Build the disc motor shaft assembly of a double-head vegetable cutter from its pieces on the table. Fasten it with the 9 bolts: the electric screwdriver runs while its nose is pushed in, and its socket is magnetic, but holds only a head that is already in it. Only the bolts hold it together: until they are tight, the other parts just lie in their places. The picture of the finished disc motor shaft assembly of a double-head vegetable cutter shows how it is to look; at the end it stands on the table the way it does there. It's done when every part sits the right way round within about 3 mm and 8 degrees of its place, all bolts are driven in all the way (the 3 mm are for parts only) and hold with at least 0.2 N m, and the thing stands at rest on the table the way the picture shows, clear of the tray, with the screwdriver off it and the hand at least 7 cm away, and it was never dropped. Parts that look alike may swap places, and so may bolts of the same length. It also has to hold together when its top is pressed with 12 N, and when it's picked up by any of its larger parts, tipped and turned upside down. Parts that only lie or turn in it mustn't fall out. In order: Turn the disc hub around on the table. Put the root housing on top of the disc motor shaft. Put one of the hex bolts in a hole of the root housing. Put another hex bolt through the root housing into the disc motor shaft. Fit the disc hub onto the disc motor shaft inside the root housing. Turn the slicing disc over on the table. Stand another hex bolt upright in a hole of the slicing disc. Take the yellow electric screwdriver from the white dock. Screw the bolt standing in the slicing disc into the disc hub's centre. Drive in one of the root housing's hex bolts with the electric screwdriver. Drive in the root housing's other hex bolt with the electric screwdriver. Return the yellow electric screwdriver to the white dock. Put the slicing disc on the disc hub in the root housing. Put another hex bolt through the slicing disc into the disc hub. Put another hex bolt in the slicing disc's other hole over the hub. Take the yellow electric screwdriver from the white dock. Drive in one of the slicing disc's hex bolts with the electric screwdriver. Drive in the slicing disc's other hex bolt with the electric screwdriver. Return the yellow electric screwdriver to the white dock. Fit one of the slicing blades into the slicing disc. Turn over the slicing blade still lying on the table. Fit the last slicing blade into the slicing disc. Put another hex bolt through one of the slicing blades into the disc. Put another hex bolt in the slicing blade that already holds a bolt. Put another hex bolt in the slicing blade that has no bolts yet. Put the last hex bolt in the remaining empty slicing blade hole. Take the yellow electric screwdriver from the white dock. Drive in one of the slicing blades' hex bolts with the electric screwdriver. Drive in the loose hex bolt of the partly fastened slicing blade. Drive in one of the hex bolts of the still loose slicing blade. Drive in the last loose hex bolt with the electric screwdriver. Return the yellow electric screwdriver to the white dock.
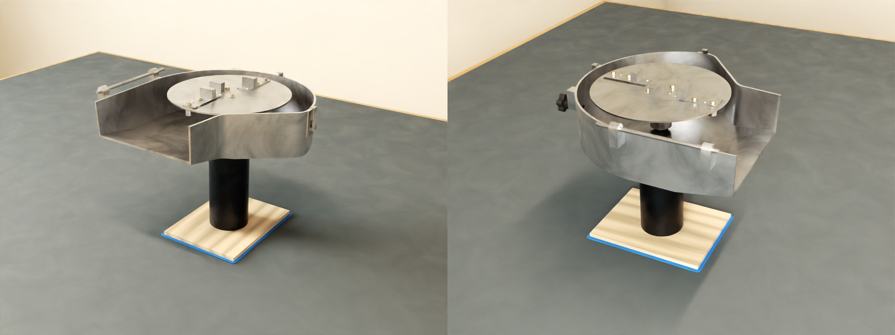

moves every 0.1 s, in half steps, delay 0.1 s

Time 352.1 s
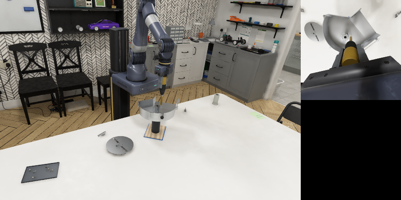C528 R520615516500600501564499577036e489512581

R541472536
R557480551
R567488563
R573496568
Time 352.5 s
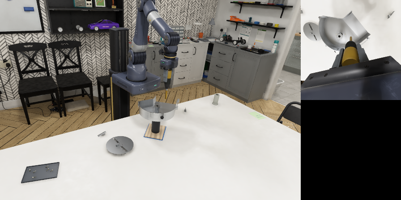C528 R528609523500600500564500577036e489511587

R575498567
R576500565
R574502565
R574506565
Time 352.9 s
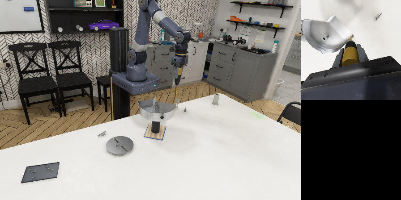C528 R545608538500600500564500577036e493511591

R577506567
R577506567
R579508568
R579508566
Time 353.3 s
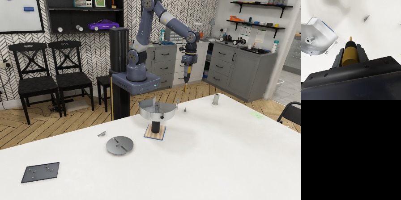C528 R562610552500600500564500577036e500512593

R578510564
R576512563
R573514561
R576512563
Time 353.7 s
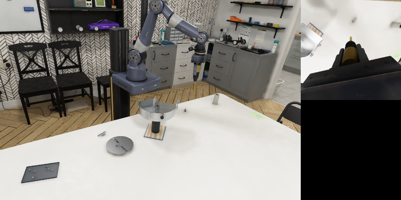C528 R579613567500600500564500577036e510515594

R578512564
R577512567
R575514567500500500500
R577514569
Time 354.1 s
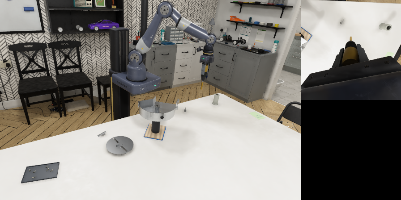C528 R596616581500600500564500577036e522520597

R577516571
R572518566
R572522564
R570524558
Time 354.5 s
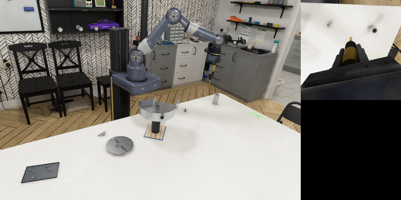C528 R614620596500600500564500577036e536530603

R570528556
R568534556
R564540555
R554546547
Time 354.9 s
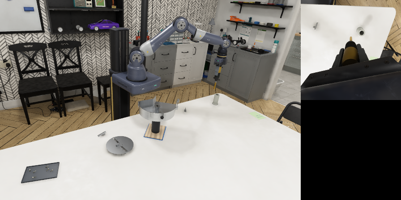C528 R630627609500600500564500577036e549543608

R539554536
R523564521
R508568506
R502574498
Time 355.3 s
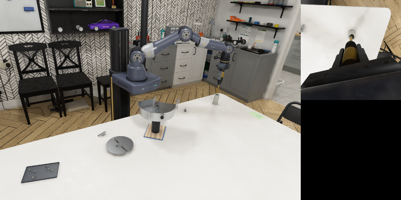C528 R639640618500600500564500577036e558558612

R501574496
R500562498
R500540500
R498520500
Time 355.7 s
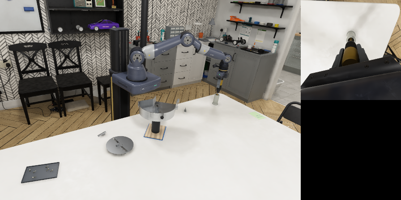C528 R640656618500600500564500577036e562566612

hold
hold
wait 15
R496498501
R493500504
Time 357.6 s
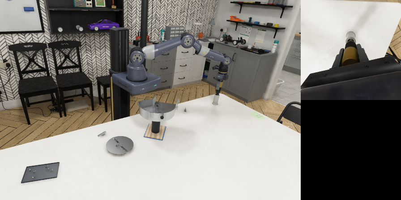C528 R640659618500600500564500577036e562568613

R493502504
R497504503
R496506501
R496506499
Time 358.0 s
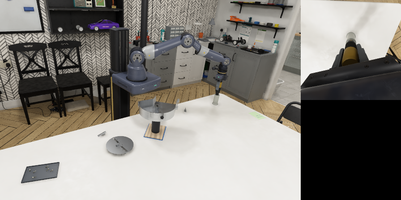C528 R640661618500600500564500577036e562568613

R498504498
R498504500
R496502501
R498496500500500500500
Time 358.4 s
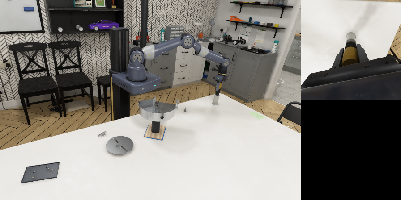C528 R640662618500600500564500577036e563568613

R496494501
hold
hold
hold
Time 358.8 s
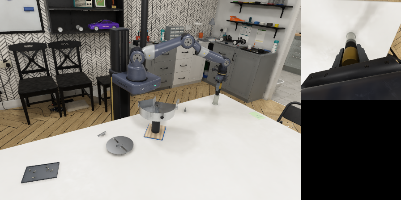C528 R640662618501600500564500577036e563568613

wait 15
R496498501500500500516
hold
hold
hold
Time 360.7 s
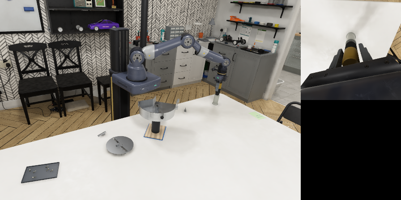C528 R639662618501600500564500577052e562568613

hold
hold
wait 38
R498486500
R498466502
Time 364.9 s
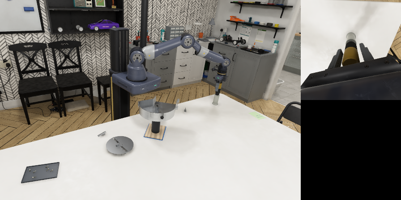C528 R639662618500600500564500577052e562568613

R497442503
R494424501
R493422497
R493430495500500502468
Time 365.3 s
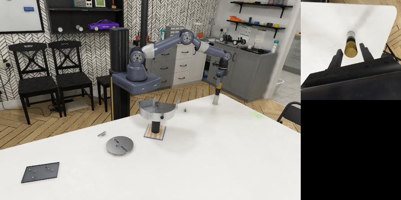C528 R639649618501600500564500577052e560562613

R483444487500504502500
R467452473500506500500
R449456456500508500500
R432462444500510500500
